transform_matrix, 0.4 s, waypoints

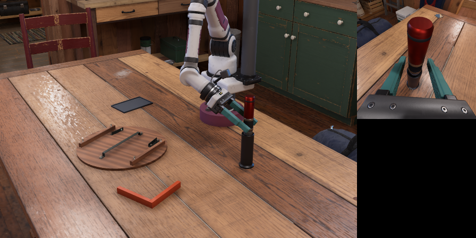R 143 346 904, -42 74 -52, 87 49 0, 49. Camera 964 1347 1509, -45 -79 -41, -86 50 -2
matrix: -0.258 0.870 -0.420 0.143 0.456 0.493 0.741 0.346 0.852 -0.001 -0.524 0.904; gripper: 0.049

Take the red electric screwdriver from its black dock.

matrix: -0.258 0.869 -0.422 0.143 0.458 0.495 0.739 0.347 0.851 -0.003 -0.526 0.904; gripper: 0.000
